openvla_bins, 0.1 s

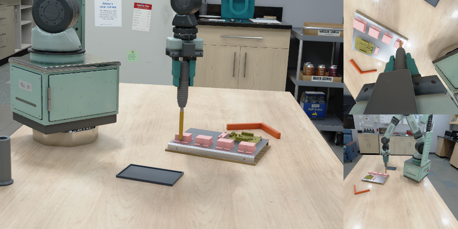R 32 -92 1608, -4 97 25, -96 4 -28, 31. Camera 502, 4 -97 -24

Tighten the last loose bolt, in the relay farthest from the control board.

129 127 128 128 128 128 0
